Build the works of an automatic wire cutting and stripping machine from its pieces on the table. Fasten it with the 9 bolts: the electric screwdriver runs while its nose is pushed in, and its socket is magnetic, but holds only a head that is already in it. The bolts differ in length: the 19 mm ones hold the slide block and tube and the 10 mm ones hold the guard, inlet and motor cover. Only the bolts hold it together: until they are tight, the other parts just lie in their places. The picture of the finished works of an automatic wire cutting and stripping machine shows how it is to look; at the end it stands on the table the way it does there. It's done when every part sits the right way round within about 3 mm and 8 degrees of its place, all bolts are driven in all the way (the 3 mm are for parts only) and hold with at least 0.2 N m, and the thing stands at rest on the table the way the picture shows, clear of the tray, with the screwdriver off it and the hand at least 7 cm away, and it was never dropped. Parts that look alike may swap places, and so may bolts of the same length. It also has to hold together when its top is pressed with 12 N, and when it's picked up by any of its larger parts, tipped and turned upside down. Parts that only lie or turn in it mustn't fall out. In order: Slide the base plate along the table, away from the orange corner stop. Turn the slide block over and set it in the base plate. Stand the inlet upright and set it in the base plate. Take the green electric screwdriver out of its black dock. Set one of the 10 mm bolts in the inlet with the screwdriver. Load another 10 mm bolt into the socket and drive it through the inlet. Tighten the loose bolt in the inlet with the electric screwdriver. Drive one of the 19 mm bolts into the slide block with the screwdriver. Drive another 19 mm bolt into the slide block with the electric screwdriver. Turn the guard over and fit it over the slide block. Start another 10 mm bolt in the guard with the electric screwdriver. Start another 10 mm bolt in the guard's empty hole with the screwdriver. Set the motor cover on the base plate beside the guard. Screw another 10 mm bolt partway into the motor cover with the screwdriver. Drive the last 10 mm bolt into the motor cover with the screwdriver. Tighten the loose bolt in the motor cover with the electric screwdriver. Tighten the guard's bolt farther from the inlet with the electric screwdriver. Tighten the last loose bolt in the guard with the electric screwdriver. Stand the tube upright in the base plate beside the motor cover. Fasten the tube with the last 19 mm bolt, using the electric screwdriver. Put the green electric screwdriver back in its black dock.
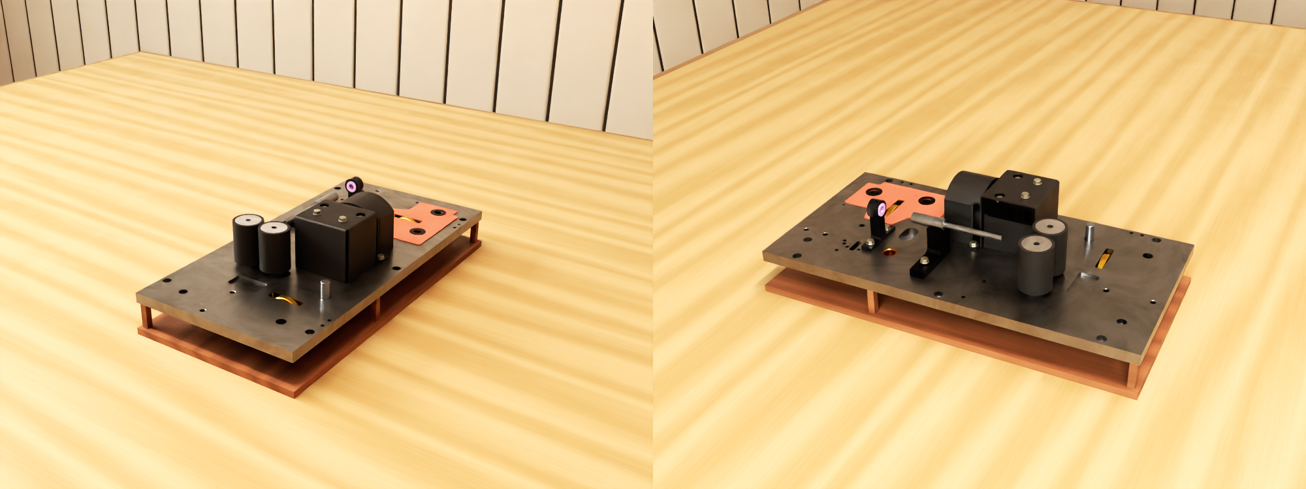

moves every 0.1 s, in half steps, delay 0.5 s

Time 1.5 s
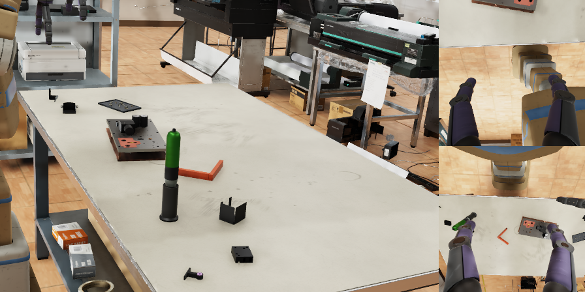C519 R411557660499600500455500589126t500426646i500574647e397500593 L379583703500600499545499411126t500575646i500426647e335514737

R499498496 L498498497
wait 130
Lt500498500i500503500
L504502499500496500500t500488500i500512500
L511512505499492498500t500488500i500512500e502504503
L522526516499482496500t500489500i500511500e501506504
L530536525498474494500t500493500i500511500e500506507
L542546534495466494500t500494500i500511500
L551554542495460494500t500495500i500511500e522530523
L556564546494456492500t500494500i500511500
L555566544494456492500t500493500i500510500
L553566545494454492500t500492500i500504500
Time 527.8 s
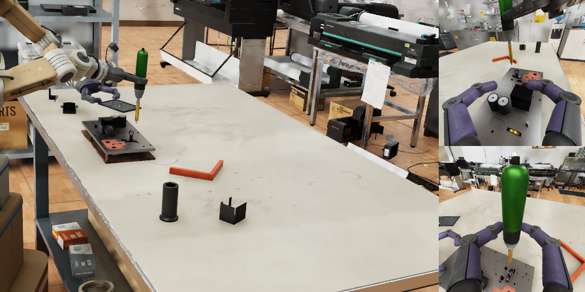C519 R446615723566527570573501431027t500478645i500522646e357611641 L419640747571518432431500427047t500532630i500469631e343616844

hold
hold
hold
hold
L502498496
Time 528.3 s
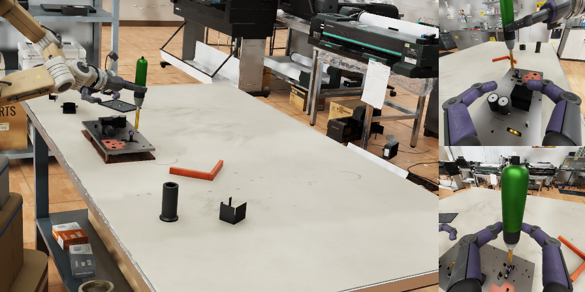C519 R446620722566527570573501431027t500478645i500522646e356613641 L419640747571518432431500427047t500532630i500469631e343616844

L509498489
L523496473
L537496458
L545496447
L548494443
L541496451500502500500
L530496466
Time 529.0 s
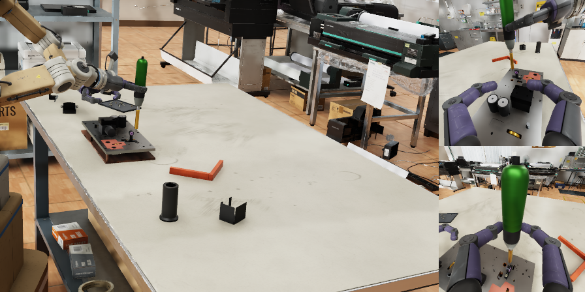C519 R446620722566527570573501431027t500478645i500522646e356613641 L420640746571518432431500428047t500532630i500469631e343617843

L514498482
L505496494
L500496500
hold
hold
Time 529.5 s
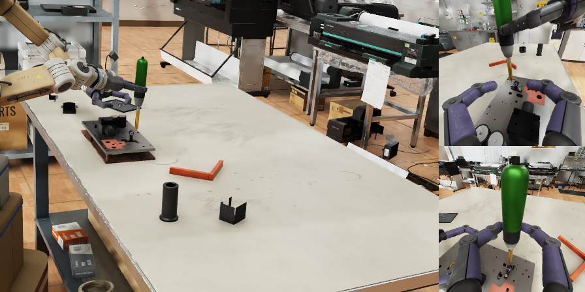C519 R447620722566527570573501431027t500478645i500522646e356613641 L431639734571517432431500428047t500532630i500468631e351617829

hold
hold
hold
hold
hold
hold
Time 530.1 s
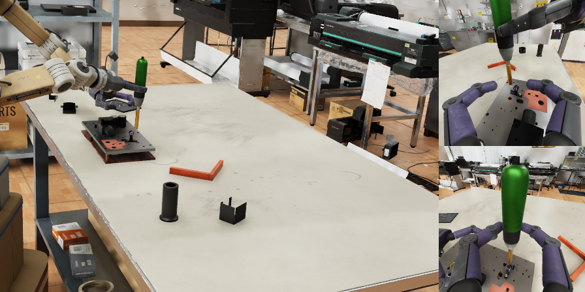C519 R446620722566527570573501431027t500478645i500522646e356613641 L434639731571517432430500428047t500532630i500468631e353617826

hold
hold
hold
hold
hold
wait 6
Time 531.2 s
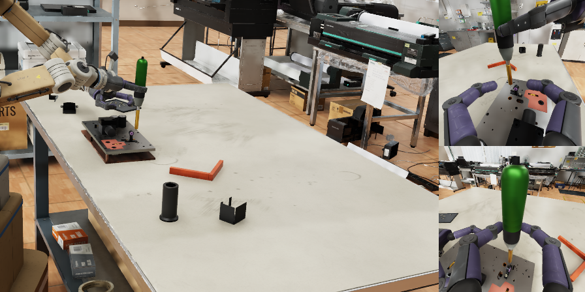C519 R446620722566527570573501431027t500478645i500522646e356613641 L434639731571517432430500428047t500532630i500468631e353617826

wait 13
R497498500
R496504498
R496510498
R498514497
R496514498
R496514498
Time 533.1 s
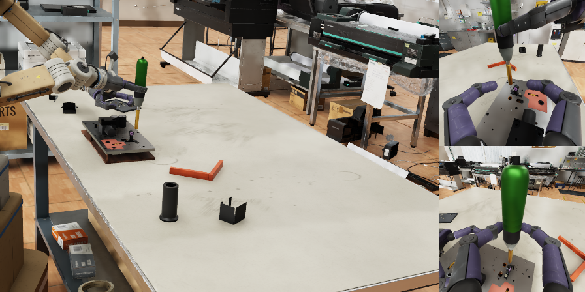C519 R446620722566527570573501431027t500478645i500522646e356613641 L434639731571517432430500428047t500532630i500468631e353617826

R496510498
R496504498
hold
hold
hold
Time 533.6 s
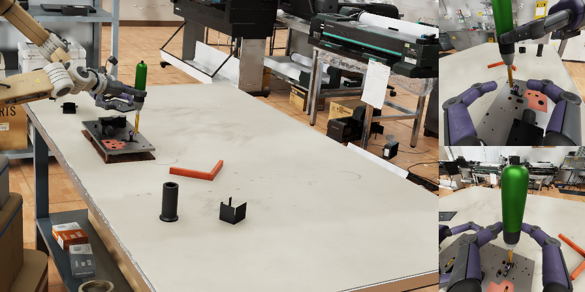C519 R446624721566527570573501431027t500478645i500522646e354614641 L434639731571517432430500428047t500532630i500468631e353617826

hold
hold
hold
hold
hold
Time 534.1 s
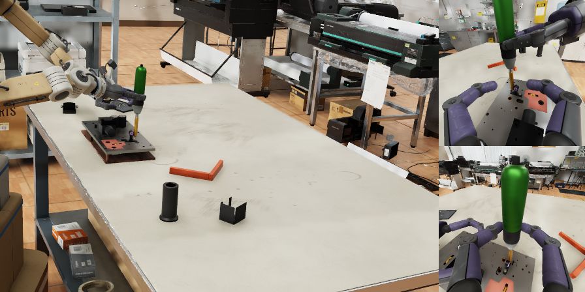C519 R446626720566527570573501431027t500478645i500522646e353615641 L434639731571517432430500428047t500532630i500468631e353617826

hold
hold
hold
hold
hold
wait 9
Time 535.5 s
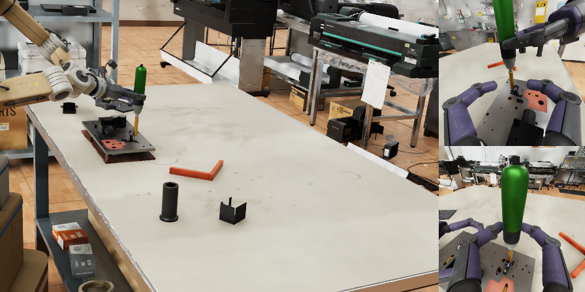C519 R446626720566527570573501431027t500478645i500522646e353615641 L434639731571517432430500428047t500532630i500468631e353617826

hold
hold
Ri500460478
hold
hold
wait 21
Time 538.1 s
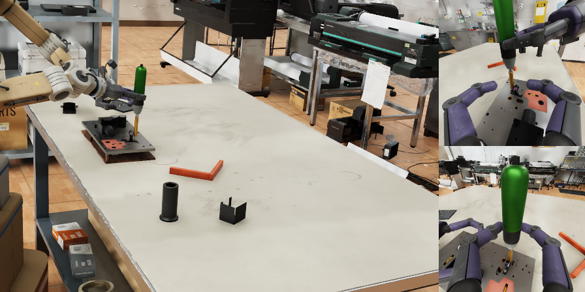C519 R446626720566527570573501431027t500478645i500522646e353615641 L434639731571517432430500428047t500532630i500468631e353617826

hold
hold
hold
hold
hold
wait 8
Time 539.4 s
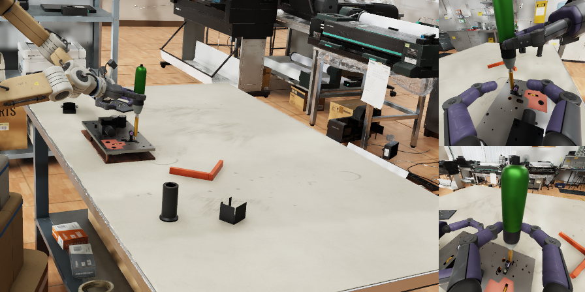C519 R446626720566527570573501431027t500478645i500522646e353615641 L434639731571517432430500428047t500532630i500468631e353617826

hold
hold
hold
hold
hold
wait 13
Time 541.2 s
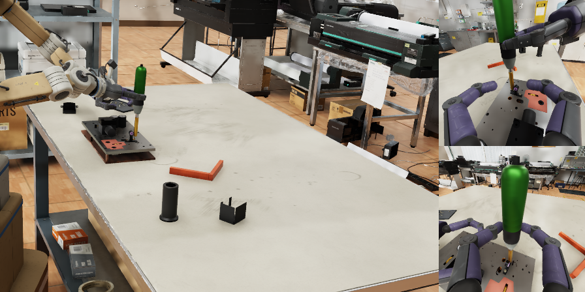C519 R446626720566527570573501431027t500478645i500522646e353615641 L434639731571517432430500428047t500532630i500468631e353617826

hold
hold
hold
hold
hold
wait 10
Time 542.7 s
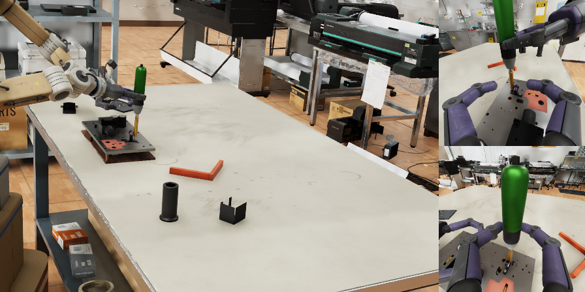C519 R446626720566527570573501431027t500478645i500522646e353615641 L434639731571517432430500428047t500532630i500468631e353617826

hold
hold
hold
hold
hold
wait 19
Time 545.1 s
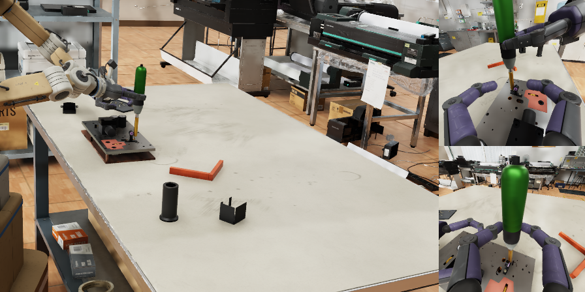C519 R446626720566527570573501431027t500478645i500522646e353615641 L434639731571517432430500428047t500532630i500468631e353617826

hold
hold
hold
hold
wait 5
R497496502
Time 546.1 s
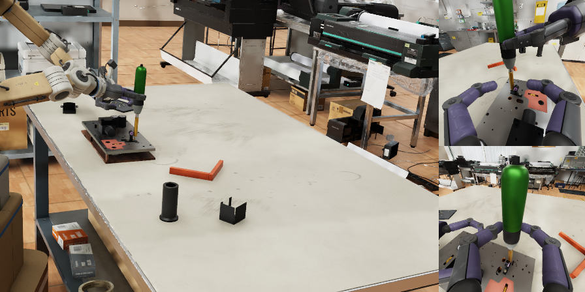C519 R446626720566527570573501431027t500478645i500522646e353615641 L434639731571517432430500428047t500532630i500468631e353617826

R497498502
hold
R498496501
hold
hold
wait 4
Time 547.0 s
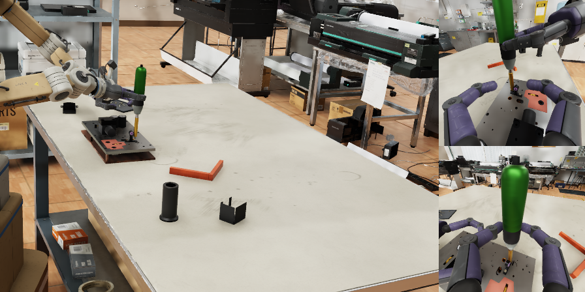C519 R446626721566527570573501431027t500478645i500522646e353615641 L434639731571517432430500428047t500532630i500468631e353617826

hold
hold
hold
hold
hold
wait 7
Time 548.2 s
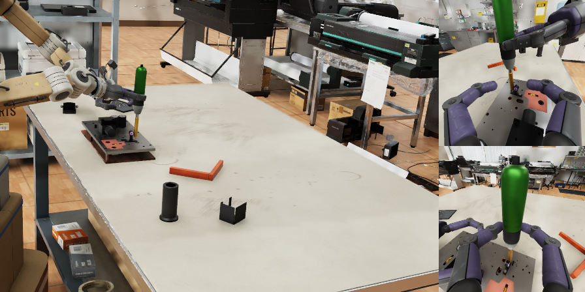C519 R446626721566527570573501431027t500478645i500522646e353615641 L434639731571517432430500428047t500532630i500468631e353617826

hold
hold
hold
hold
hold
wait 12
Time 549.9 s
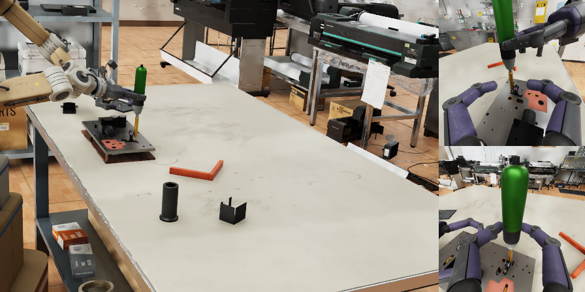C519 R446626721566527570573501431027t500478645i500522646e353615641 L434639731571517432430500428047t500532630i500468631e353617826

hold
hold
hold
hold
hold
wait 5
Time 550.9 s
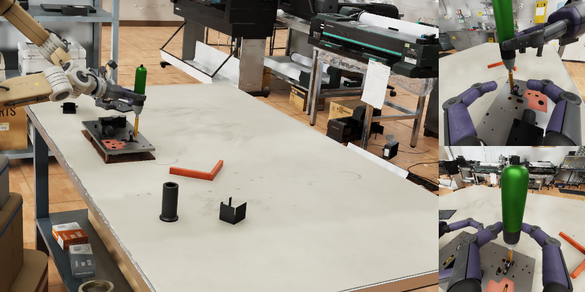C519 R446626721566527570573501431027t500478645i500522646e353615641 L434639731571517432430500428047t500532630i500468631e353617826

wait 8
R497498502
hold
R496498501
R497498500
R498498501
hold
R497498502
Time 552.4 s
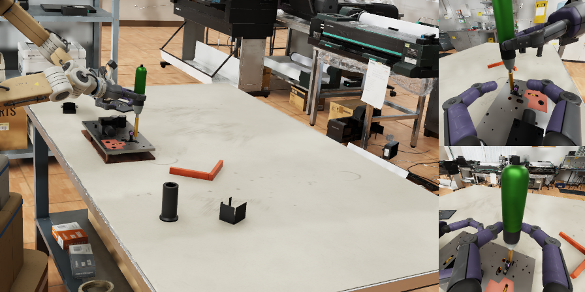C519 R446626721566527570573501431027t500478645i500522646e353615641 L434639731571517432430500428047t500532630i500468631e353617826

hold
hold
R498496501
hold
R497496502
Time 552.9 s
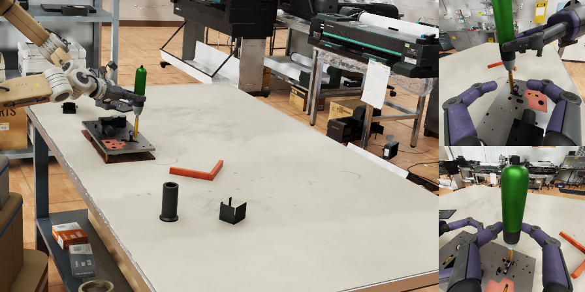C519 R446627721566527570573501431027t500478645i500522646e353615641 L434639731571517432430500428047t500532630i500468631e353617826

R496496505
hold
R495498504
hold
R497498502
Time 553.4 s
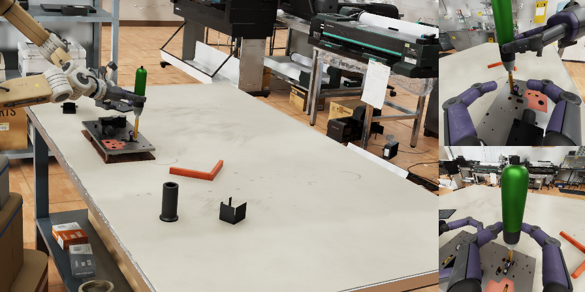C519 R446627721566527570573501431027t500478645i500522646e353616641 L434639731571517432430500428047t500532630i500468631e353617826

R498498501
hold
R497498500
R496500501
hold
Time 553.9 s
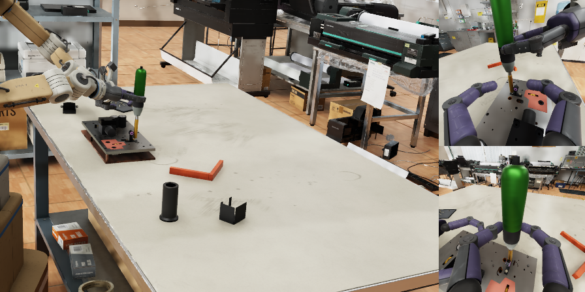C519 R446628721566527570573501431027t500478645i500522646e353616641 L434639731571517432430500428047t500532630i500468631e353617826

R496500501
hold
R498496501
hold
hold
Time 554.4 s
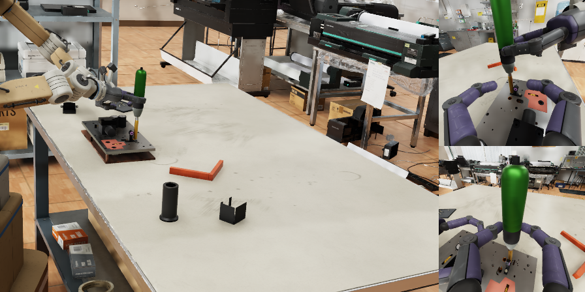C519 R446629721566527570573501431027t500478645i500522646e353616642 L434639731571517432430500428047t500532630i500468631e353617826

hold
hold
hold
hold
hold
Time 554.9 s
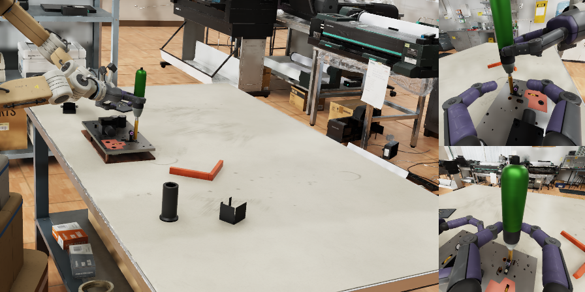C519 R446629721566527570573501431027t500478645i500522646e353616642 L434639731571517432430500428047t500532630i500468631e353617826

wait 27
R496498501 L510498493
R496500501 L524498482
R497502500 L536498468
R498506501 L546496461
L546494464
R497506502 L539492469t500498500i500504500
R496506501 L527492480t500496500i500505500
R496506501 L516494488t500497500i500505500
L508496497t500493500i500505500
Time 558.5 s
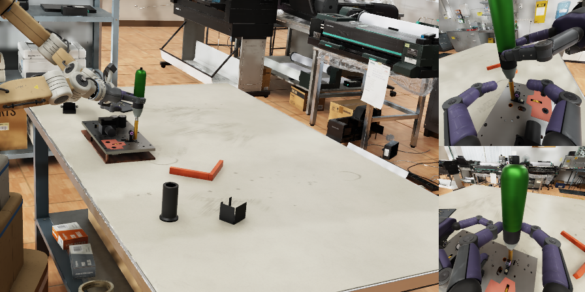C519 R446629721566526570573501431027t500478645i500522646e353616642 L439640727571517431430500428047t500532630i500468631e355616820

Li500505500
R497506502 Li500505500
R497506500 Lt500502500i500505500
Li500505500
R497506500 L498498501t500500499i500503499
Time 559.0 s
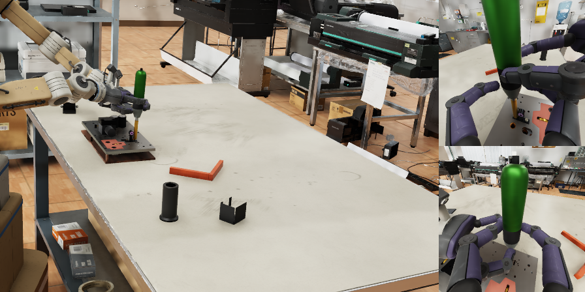C519 R446629722566526570573501431027t500478645i500522646e353617642 L448639720571517431430500428039t500529630i500473631e359612808

L498498501t500491496i500513493
L497498502t500485493i500521487
L497498502t500484492i500524485
R497506500 Lt500483492i500525485
R497506500 Lt500483492
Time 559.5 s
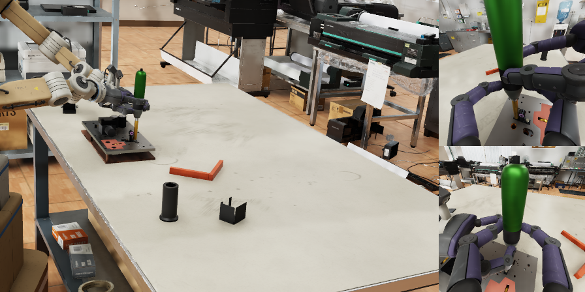C519 R446630721566526570573501431027t500478645i500522646e352617642 L448639721571517432431500428031t500526630i500479631e359612807

hold
hold
R498508501 L497498502i500525485
hold
R496508501
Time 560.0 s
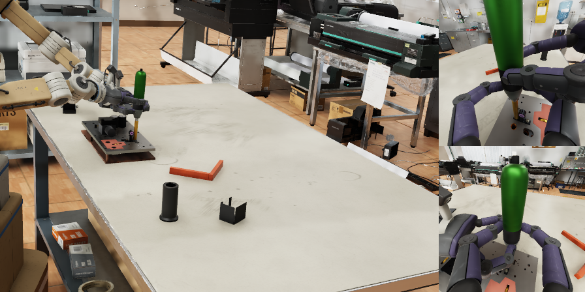C519 R446630721566526570573501431027t500478645i500522646e352617642 L448639720571517431430500428025t500523629i500481629e359612807

hold
L497498502
R497506500 L497498502
hold
R497506500
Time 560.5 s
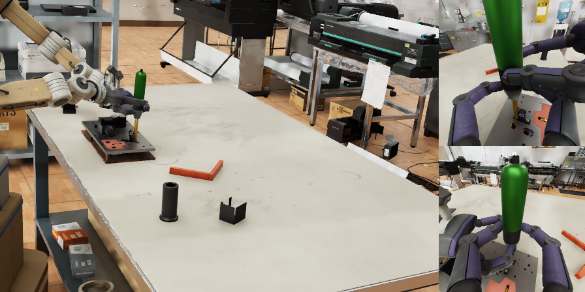C519 R446630722566526570573501431027t500478645i500522646e352617642 L448640720571517432431500428025t500522629i500481630e359612807

R497508500 L496498501
hold
hold
hold
hold
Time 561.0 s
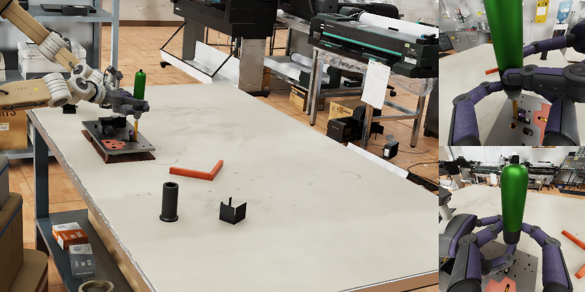C519 R446630721566526570573501431027t500478645i500522646e352617642 L448640720571517432430500428025t500523630i500481630e359612807

hold
R498506501t500526488 Lt500483490i500525486
Ri500458477
hold
Ri500459477
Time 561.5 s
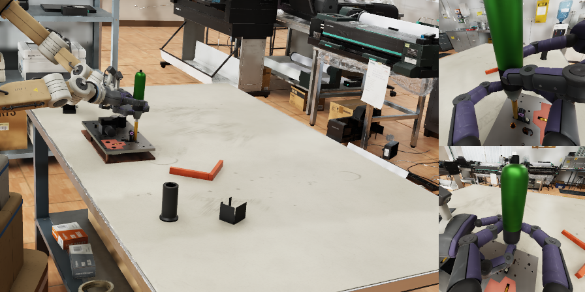C519 R446631721566526570573501431027t500479645i500522646e352617642 L448640720571517432431500428025t500523630i500481630e359612806

hold
Rt500526489
hold
Lt500483490
hold
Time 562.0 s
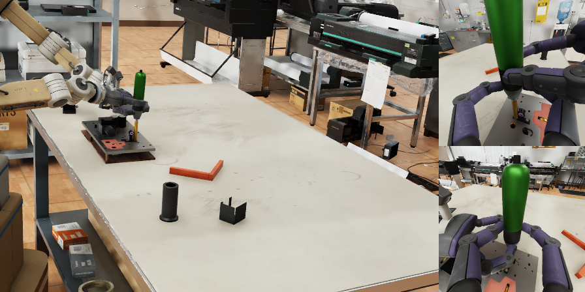C519 R446631721566526570573501431027t500479645i500522646e352617642 L448640720571517432431500428025t500523630i500481629e359612806

Rt500527488
Lt500488494i500519491
R498504501 L497496502t500496498i500506498
R498502501 L498494504t500501500i500499500
R498500501 L496492505t500503500i500498500
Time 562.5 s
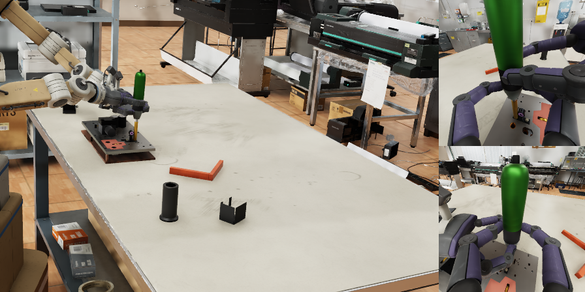C519 R446631721566526570573501431027t500479645i500522646e352617642 L448640720571517432430500428025t500522630i500481630e359612806

R498494501 L491490509t500505500i500495500
R497488500 L483490517t500511501i500488499
R497484500 L474492526t500508500i500488499e497504540
R497478502 L466494535t500504500i500493500
R498474504500500497500 L460496539i500498500
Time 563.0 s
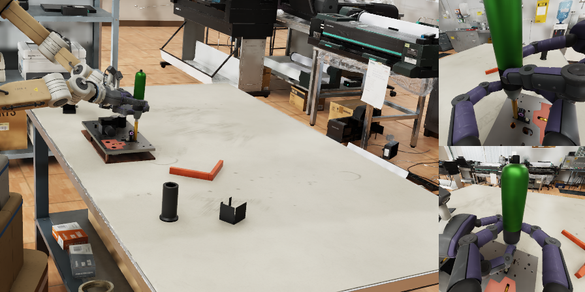C519 R446630721566526570573501431027t500478645i500522646e352617642 L448640720571517431430500428028t500524630i500479631e359612807

R497478502 L457496539t500499500
R497486500 L462496533i500501500
L472498523
L481498514
hold
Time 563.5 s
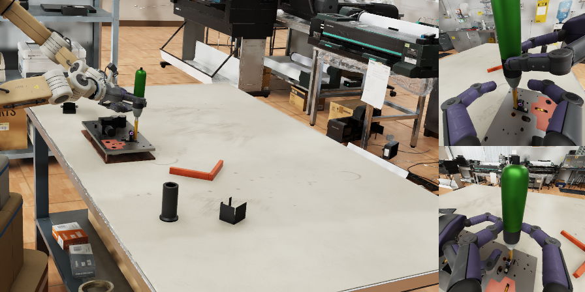C519 R446628721566527570573501431027t500478645i500522646e353616642 L443639726571518432431500428049t500533630i500467630e358614815

hold
hold
hold
hold
hold
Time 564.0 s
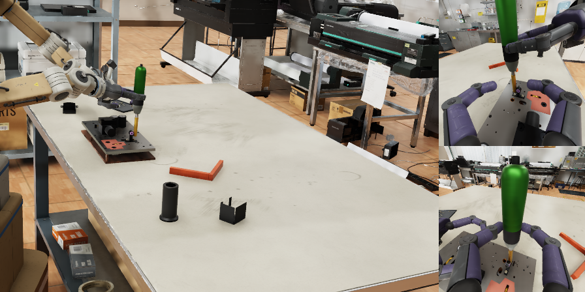C519 R446626721566527570573501431027t500478645i500522646e353616641 L435639732571518432431500428048t500532630i500468630e353616826

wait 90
R498490501
R498482501
R494468499 L494496502
R489458495500500497500 L489496498
R480458493502500496500 L481498494
R469468488502500493500 L473500487
R461486484504500492500 L469502485
R458508483504500492500 L471504487e496506495
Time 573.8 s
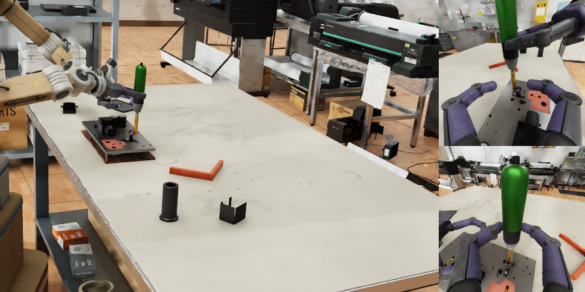C519 R446624721566526570573501431027t500478645i500522646e353615641 L435639732571517432430500428048t500532630i500468630e353616826

R470518490502500493500 L480504493
R485518496502500496500 L489502498
R493510500 L494500499
R494502502502500499500
hold
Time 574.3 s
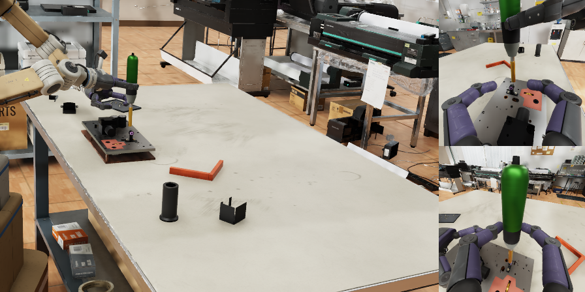C519 R439618718568522570572499431027t500478645i500522646e350616636 L430639730571518432431500428048t500532630i500468630e351618826

hold
hold
hold
R498496501
hold
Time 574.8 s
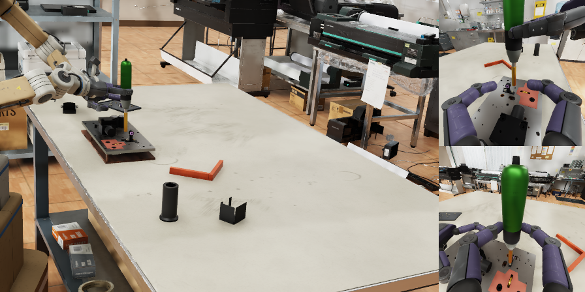C519 R436622717568519571572498431027t500478645i500522646e344619635 L428640729571517432431500428048t500532630i500468630e351619825

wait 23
Ri500459477
hold
hold
hold
hold
hold
hold
hold
R498498501
R498500501
R500506503
R500512503
R501518502
R501516502
R501514502
R501508502
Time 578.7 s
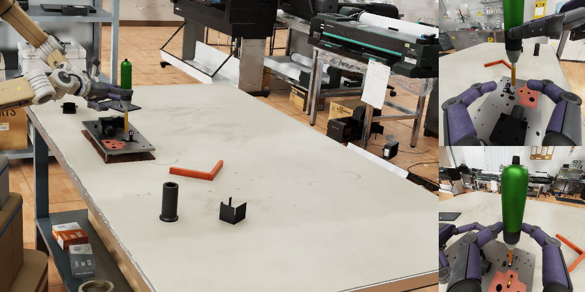C519 R437622717568519571572498431027t500478645i500522646e344620635 L428640729571517432430500428048t500532630i500468630e351619826

R498502501
hold
R497496502
hold
hold
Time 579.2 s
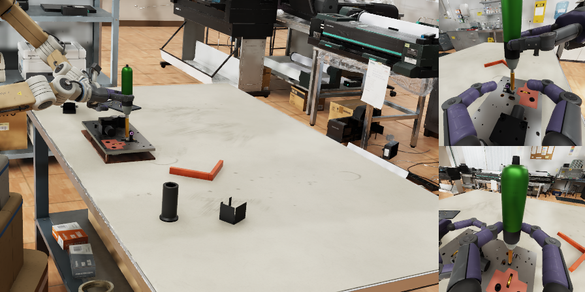C519 R437627717568519571572498431027t500478645i500522646e343621636 L428640729571517432430500428048t500532630i500468630e351619826

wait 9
Rt500526489
hold
hold
Rt500527488
Ri500460477
hold
hold
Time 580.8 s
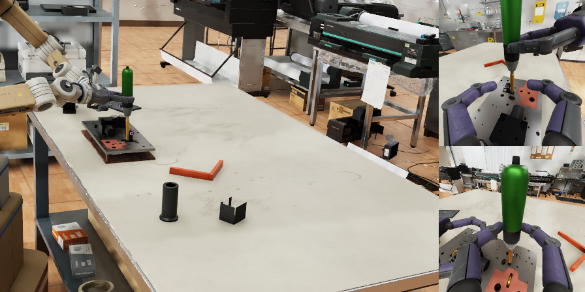C519 R438628717568519571572498431027t500478645i500522646e343621637 L428640729571517432430500428048t500532630i500468630e351619826

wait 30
R497496502
R497498502
R497500502
hold
R497498502
R497498502
R497498502e506494498
R497498502
